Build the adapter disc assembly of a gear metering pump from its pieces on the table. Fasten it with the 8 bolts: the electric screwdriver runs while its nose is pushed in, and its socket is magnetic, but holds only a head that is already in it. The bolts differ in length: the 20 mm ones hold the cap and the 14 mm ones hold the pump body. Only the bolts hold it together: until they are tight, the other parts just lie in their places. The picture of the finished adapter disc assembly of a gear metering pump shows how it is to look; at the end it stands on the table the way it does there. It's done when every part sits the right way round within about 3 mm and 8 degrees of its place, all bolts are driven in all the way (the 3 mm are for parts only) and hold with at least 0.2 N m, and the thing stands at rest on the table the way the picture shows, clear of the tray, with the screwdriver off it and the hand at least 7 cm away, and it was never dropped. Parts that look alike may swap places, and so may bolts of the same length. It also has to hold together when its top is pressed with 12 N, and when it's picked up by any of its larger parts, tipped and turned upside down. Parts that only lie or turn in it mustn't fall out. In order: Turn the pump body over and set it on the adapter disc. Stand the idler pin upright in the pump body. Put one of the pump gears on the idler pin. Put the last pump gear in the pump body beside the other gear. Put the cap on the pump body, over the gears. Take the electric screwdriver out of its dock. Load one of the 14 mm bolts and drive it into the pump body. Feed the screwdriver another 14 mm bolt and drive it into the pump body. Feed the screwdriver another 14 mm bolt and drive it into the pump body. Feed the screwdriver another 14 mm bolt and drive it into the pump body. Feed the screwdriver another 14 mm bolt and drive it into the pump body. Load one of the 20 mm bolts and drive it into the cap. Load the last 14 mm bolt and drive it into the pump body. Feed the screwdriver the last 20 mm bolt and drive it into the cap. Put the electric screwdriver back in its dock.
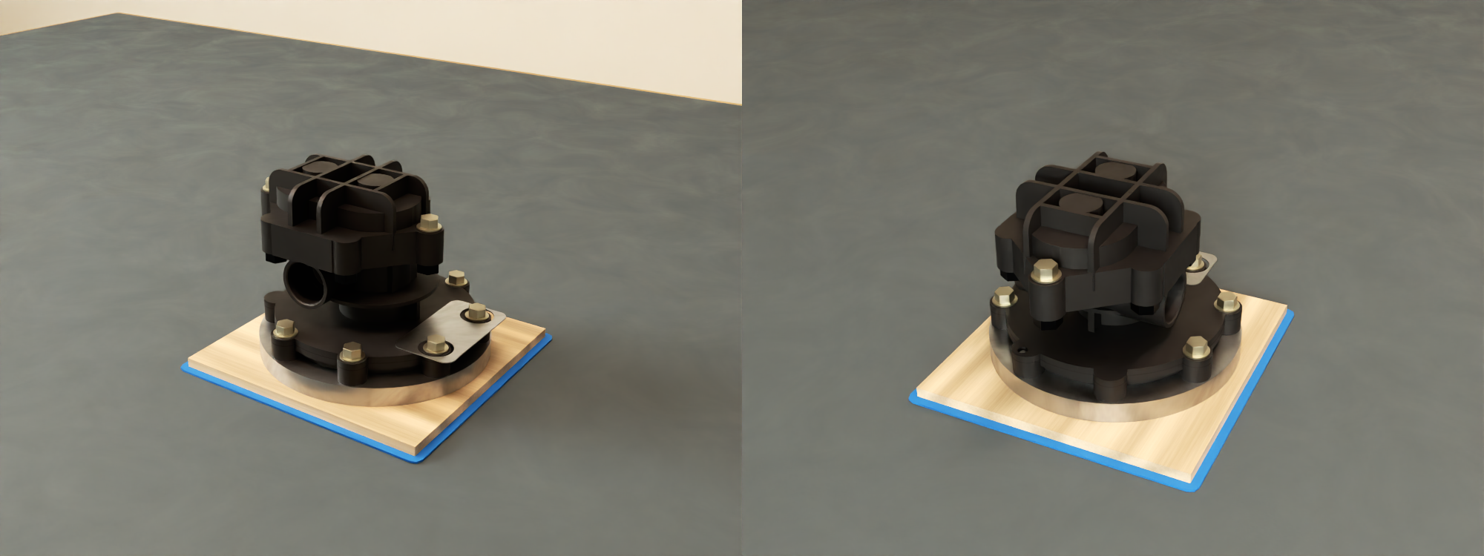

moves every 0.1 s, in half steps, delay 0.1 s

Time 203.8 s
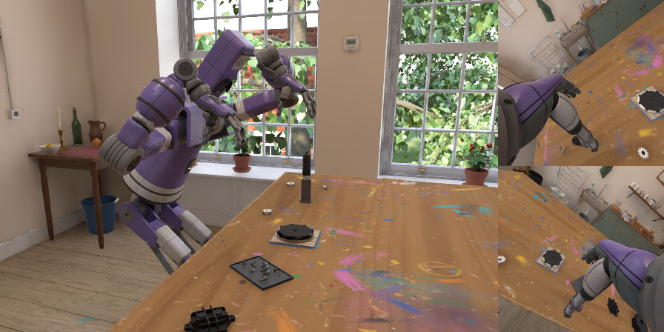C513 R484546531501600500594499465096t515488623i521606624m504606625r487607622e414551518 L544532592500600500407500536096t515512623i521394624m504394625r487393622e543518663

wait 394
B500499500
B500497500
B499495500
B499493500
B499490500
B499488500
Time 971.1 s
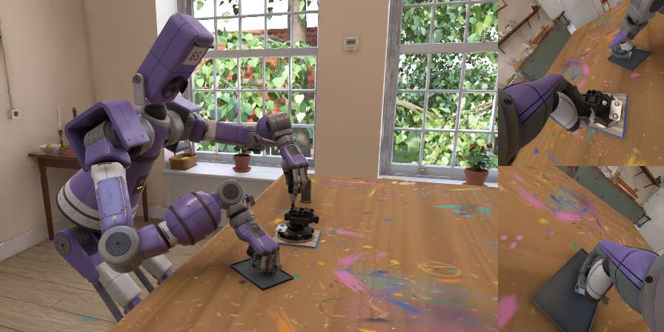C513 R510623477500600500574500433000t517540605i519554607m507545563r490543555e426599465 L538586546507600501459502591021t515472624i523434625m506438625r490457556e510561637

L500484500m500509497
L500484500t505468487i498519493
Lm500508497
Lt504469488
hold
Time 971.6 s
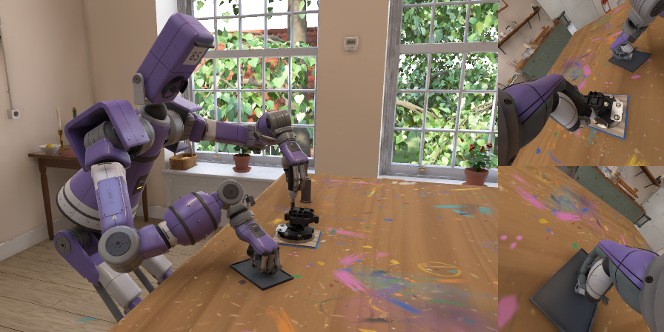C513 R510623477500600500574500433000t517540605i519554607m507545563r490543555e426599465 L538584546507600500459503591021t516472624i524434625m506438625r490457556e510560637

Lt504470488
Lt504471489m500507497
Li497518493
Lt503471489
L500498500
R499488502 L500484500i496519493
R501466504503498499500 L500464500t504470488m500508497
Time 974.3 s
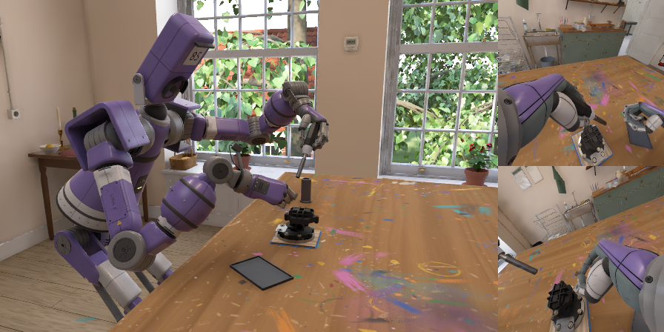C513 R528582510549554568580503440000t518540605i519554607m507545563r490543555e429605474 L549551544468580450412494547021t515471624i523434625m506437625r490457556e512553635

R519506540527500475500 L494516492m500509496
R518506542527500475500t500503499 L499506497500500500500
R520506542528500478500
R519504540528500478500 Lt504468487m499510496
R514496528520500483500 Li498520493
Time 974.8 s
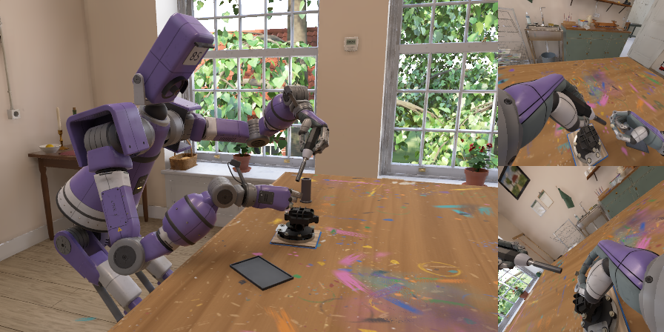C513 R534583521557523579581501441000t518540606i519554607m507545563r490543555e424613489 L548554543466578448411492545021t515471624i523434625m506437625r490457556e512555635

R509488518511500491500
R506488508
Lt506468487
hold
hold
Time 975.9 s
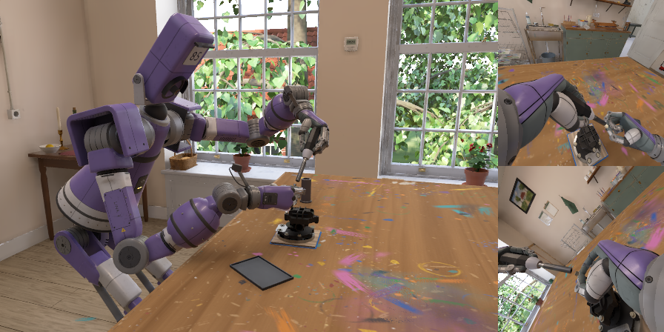C513 R536581526558510581581500441000t518540606i519554607m507545563r490543555e424615494 L548554543467578448411492545021t514471624i523434625m505437625r490457556e512555635

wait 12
Lt507469487
hold
hold
Lt505468487
hold
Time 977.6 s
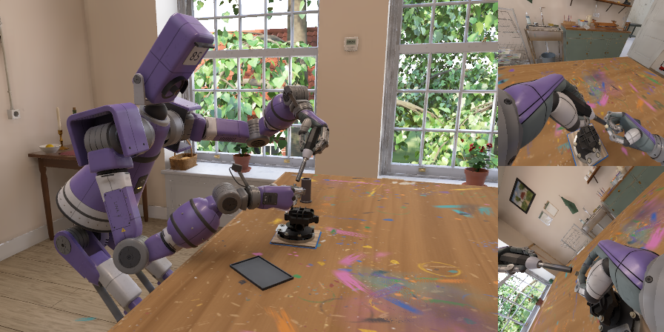C513 R536581526558510581581500441000t518540606i519554607m507545563r490543555e424615494 L548554543467578448411492545021t516471624i523433625m505438625r490457556e512555635

hold
hold
hold
L498504499t504469487
L494512498499500502500
L494514498
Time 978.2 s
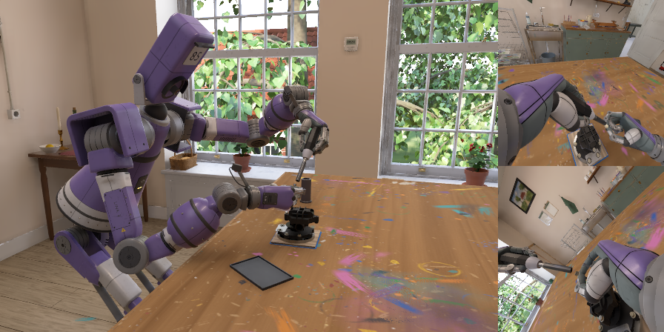C513 R536581526558510581581500441000t518540606i519554607m507545563r490543555e424615494 L548554543467578448411492545021t515471624i523433625m505438625r490457556e512555635

L495508496
L497504497
L497504497
R499498502501500498500i501494495 L495502496
L496500494
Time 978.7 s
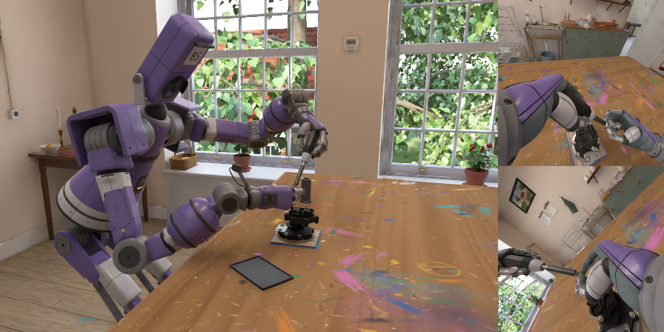C513 R536581526558510581581500441000t517540605i519554607m507545563r490543555e424615494 L547557542466578447411492545021t515471624i523433625m505437625r490457556e511556636

Rt501502500i501495496 L494498492503502499500
Rt501501500i501496497m500499502r500499502 L495494490506500496500
Rt501502500 L490488486511500491500
Ri501495497 L485482480520500485500
R500498500t501504499 L482480477521504482500
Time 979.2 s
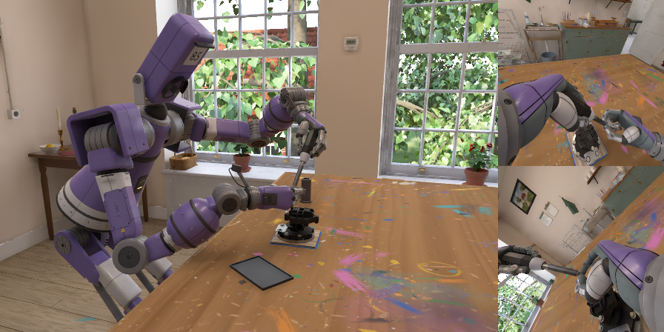C513 R536581526558510581581500441000t517539606i519554607m507544564r490542557e424615494 L546555540468581451411492545021t514471624i523434625m505437625r490457556e513555633

Ri501494496m500501499r500501499 L483482475520510477500
L487488481512520477500
L493494489502528482500
Rm500500499 L497498495495532484500
L499500497492534485500e496510513
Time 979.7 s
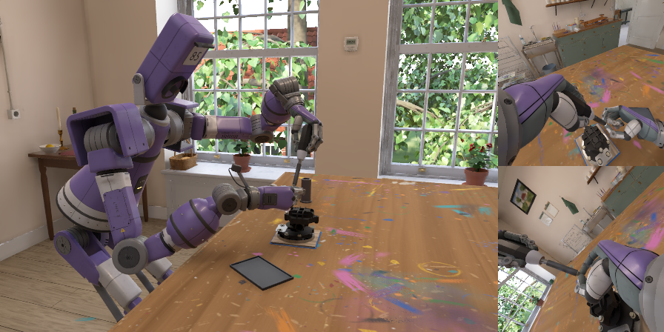C513 R536581526558510581581500441000t517539606i519554607m507545563r490543556e424615494 L543552536479592466417502556021t514471624i523434625m505437625r490457556e515550627

Rr500500499 L498500499492534485500
L498498499492534485500
L499498497492534487500
Rt501505498 L499500497492534487500
L499498497492536487500
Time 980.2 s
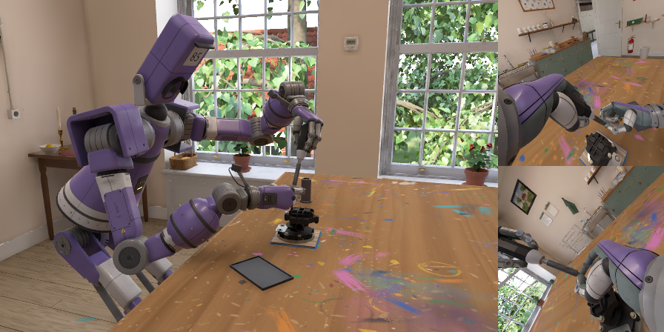C513 R536580526558510581581499441000t518539606i519554607m507545563r490543555e424616494 L542552535482592466441517579021t514471624i523434625m505437625r490457556e514553629

L499496497492536487500
L501496496490534486500
L501496496490534486500
L499498497492536487500i498519493
L499496497492536485500
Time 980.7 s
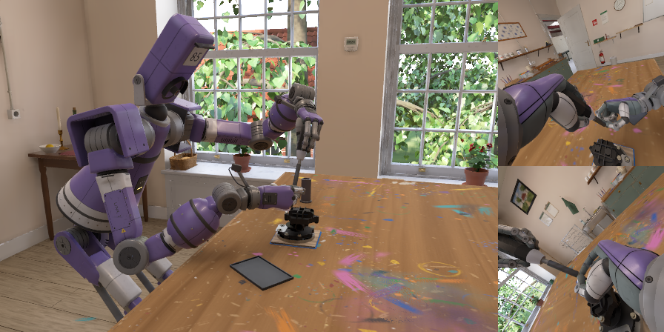C513 R536580526558510581581499441000t518539606i519554606m507545563r490543555e424616494 L542551534482592465473530592021t514471624i523434625m505438625r490457556e515556626

Ri501495497 L499496497492534487500
L499496497492534487500
L499498497492534487500
L499496497492536487500t506469487
L497496495499518491500
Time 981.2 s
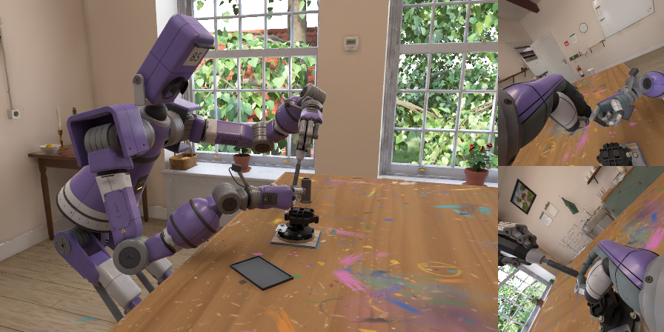C513 R536580526558510581581499441000t518539606i519554606m507545563r490543555e424616494 L542551534483592465508537592021t514471624i523434625m505438625r490457556e516557619

L496496492507492498500e500486506
Ri501495498 L494494494511472504500
L494494494513466506500
Rt500506497 L496498492513466506500
L496498494513464504500
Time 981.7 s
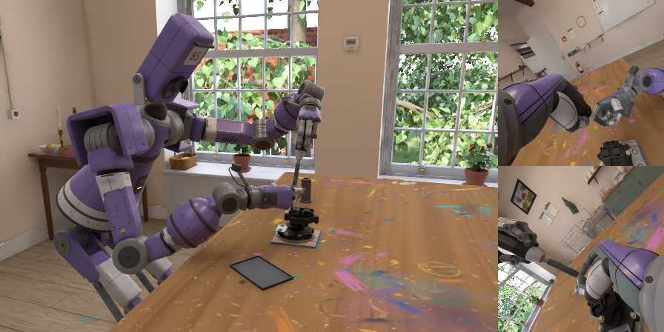C513 R536580526558510581581499441000t518539607i519554607m507545563r490543555e424615494 L541551533486594470502531595021t515471624i523434625m505438625r490457556e517554620

L497496497508472502500
L498494499
L502494501499498502500
L502494501
hold
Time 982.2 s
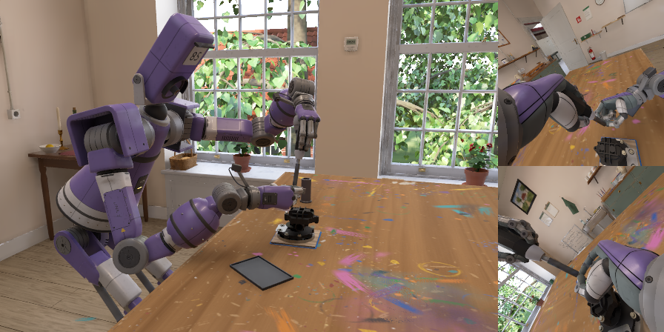C513 R536580526558510581581499441000t518539606i519554607m507545563r490543555e424615494 L541550532489596474484524596021t515471624i523434625m505438625r490457556e517552621

L499494502
hold
hold
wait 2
L500498500
hold
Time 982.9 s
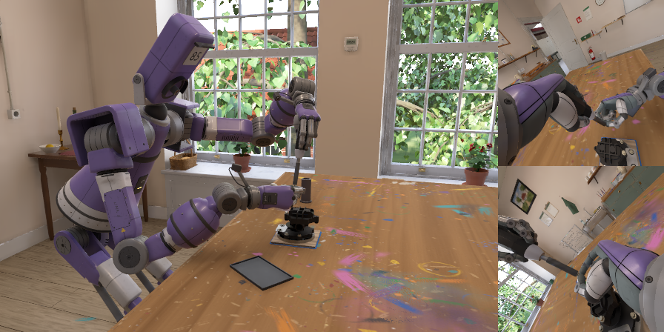C513 R536580526558510581581499441000t518539606i519554607m507545563r490543555e424615494 L541550532489596474484524596021t515471624i523434625m505438625r490457556e517552621

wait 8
Lm501509496
hold
hold
hold
hold
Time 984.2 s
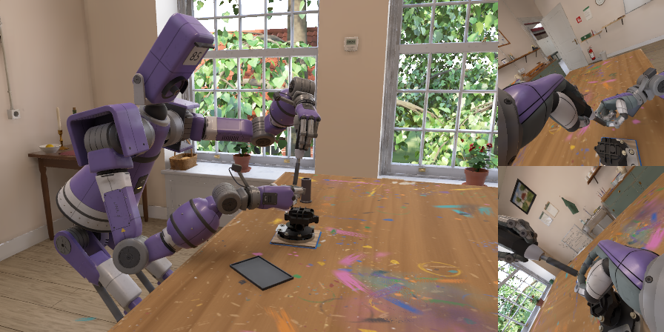C513 R536580526558510581581499441000t518539606i519554607m507545563r490543555e424615494 L541550532489596474484524596021t515471624i523434625m507437625r490457556e517552621

hold
hold
hold
hold
hold
hold
hold
hold
hold
hold
Rt500506496
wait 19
Lt506469487
hold
hold
hold
hold
hold
hold
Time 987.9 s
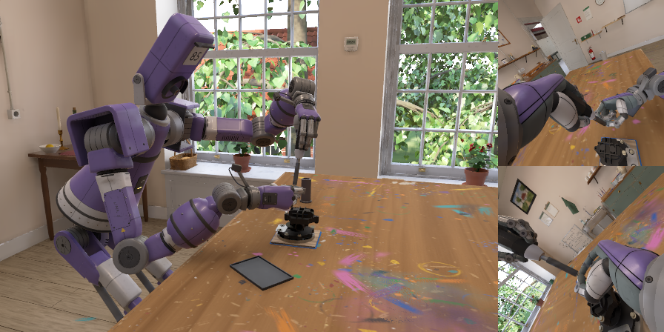C513 R536580526558510581581499441000t518539606i519554607m507545563r490543555e424615494 L541550532489596474484524596021t516471624i523434625m507438625r490457556e517552621

hold
hold
Lt505469487
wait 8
Lt504469487
hold
hold
hold
hold
hold
hold
Lt505469487
Rt500504497i500496498
Rt500501499i500499499
Rt500499500i500501500 Lm499509496
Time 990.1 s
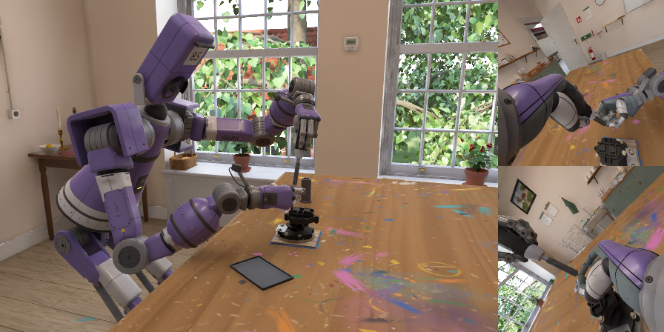C513 R536580526558510581581499441000t518539606i519554607m507545563r490543555e424615494 L541550532489596474484524596021t515471624i523434625m507437625r490457556e517552621

Rt500499500i500502500
Rt500497500i500502500
Ri500502500
R498504499t500499500m500500501r500500501 L502498501t505468487
R492516491i500502500m500499505r500498505 L506492502501496503500
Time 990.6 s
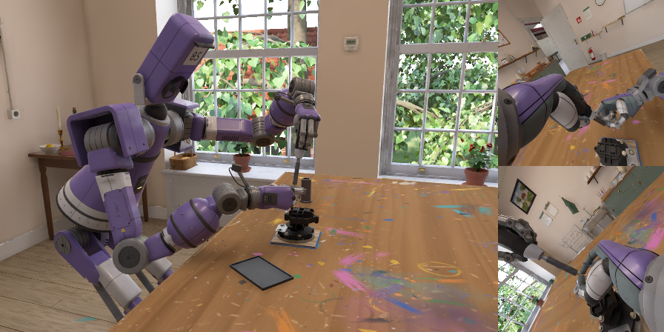C513 R536580526558510581581499441000t518536606i519556607m507545563r490543555e424615494 L541550532489596474484524596021t515471624i523434625m506438625r490457556e517552621

R486524479496500501500t500500501m500498507r500497506 L511490504504490506500
R480516460486500504500m500498508r500498507 L523504501508482509500
R478502446474498508500m500500506r500499505 L530520497511474512500
R478494440467496510500i499500501m499501504r500500504e490464415 L537526497512470514500
R480490441467496510500 L537524497514470515500
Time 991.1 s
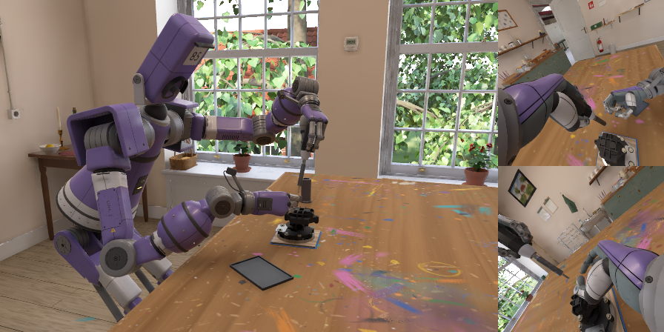C513 R531584516557523579582495442000t518536607i519558607m507543572r490540564e419613485 L546552532485596478467516593021t515471624i523434625m506438625r490457556e517550620

R480486441465496510500m500500502 L536522499515470513500
R479486443465494510500m500500501r500500501 L536524499515470513500
R481486443467494512500 L536524499515470513500
R483488444467494512500 L534522499515470511500
R481486441465492512500 L535524497517470512500
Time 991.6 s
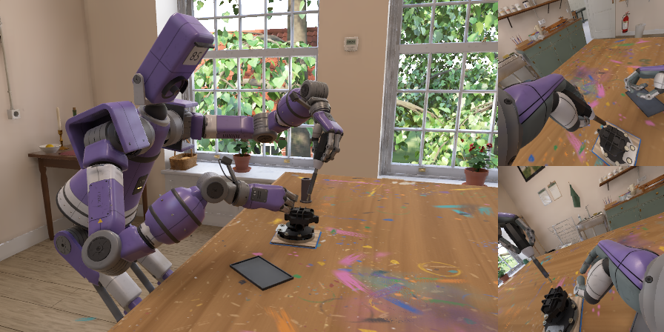C513 R526582500550553569585486449000t518536607i518559608m506543574r490540566e417601465 L556559532476596486441497581021t515471624i523434625m506438625r490457556e518547615

R481486443467492512500 L535524497518472510500
R481486443468492513500 L535524497518472510500
R482488446468492513500 L533524496514474509500
R482490446468490515500 L518526497509482505500
R482490446466490514500 L504526499506492502500
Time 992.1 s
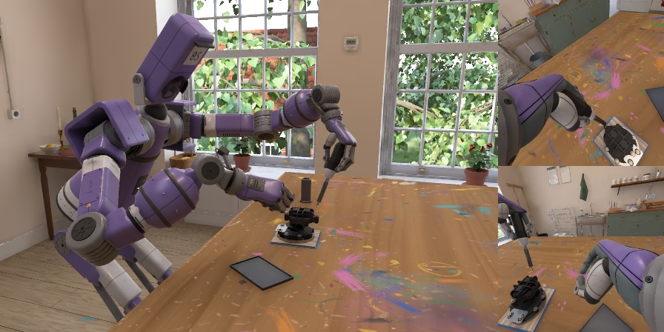C513 R520580484538577552590482461000t518536607i518558608m506543574r490540566e416586451 L565566531469595493424480562021t515471624i523433625m506437625r490457556e519543605

R485490444468490515500 L498514499
R485492444470490515500
R481490441470488515500
R481490443469488517500 Lt504469487
R481492443469488517500
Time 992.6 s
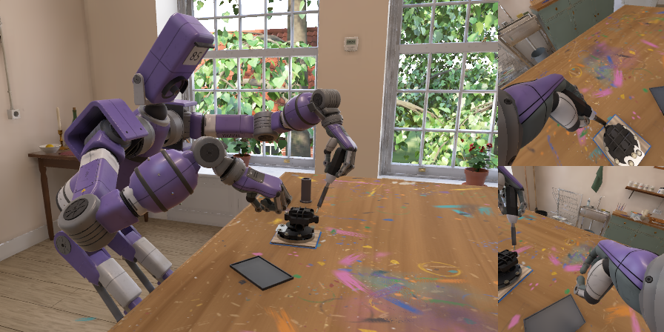C513 R515578468521593529596486475000t518536607i518558608m506543574r490540566e416573444 L565569531469595494423479560021t515471624i523433625m506437625r490457556e519544605

R481492443469488517500
R482492446471490518500
R484494453474490517500
R488494465479492512500
R493496477487494508500
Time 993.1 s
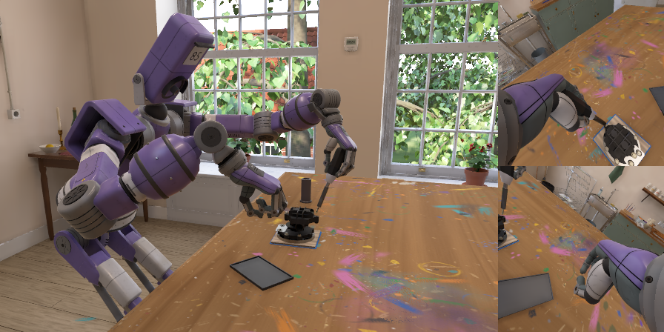C513 R509577453504600505599497488000t518536607i518558608m506543574r490540566e418565442 L565569531469595494423479560021t515471624i523433625m506437625r490457556e519544605

R496498488492496506500
hold
R500500500500500500500
Lt505469487
hold
hold
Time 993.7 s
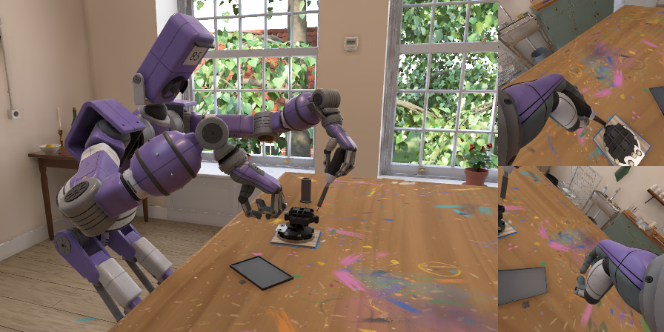C513 R508576450501600500599499490000t518536607i518558608m506543574r490540566e419564441 L565569531469595494423479560021t515471624i523433625m506437625r490457556e519544605

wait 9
Lt506468487
hold
hold
Lt505469487
Li497520493
hold
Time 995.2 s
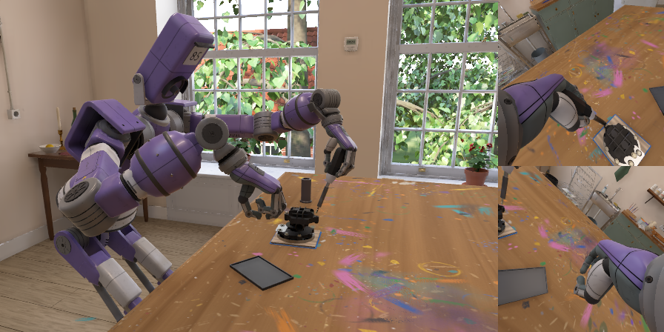C513 R508576450501600500599499490000t518536607i518558608m506543574r490540566e419564441 L565569531469595494423479560021t515471624i523433625m506437625r490457556e519544605

hold
Lt505468486
Lm500510496
Lt504468486
Li498521492
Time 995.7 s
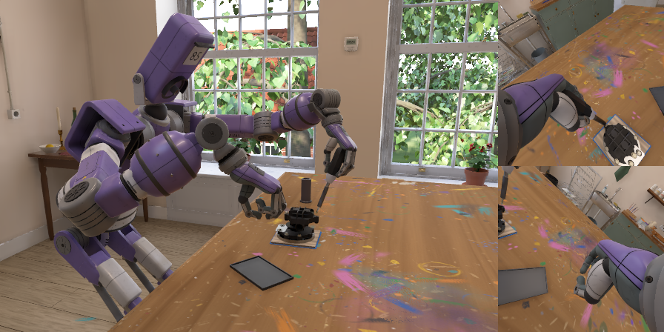C513 R508576450501600500599499490000t518536607i518558608m506543574r490540566e419564441 L565569531469595494423479560021t516471624i522433625m506437625r490457556e519544605

hold
hold
hold
hold
hold
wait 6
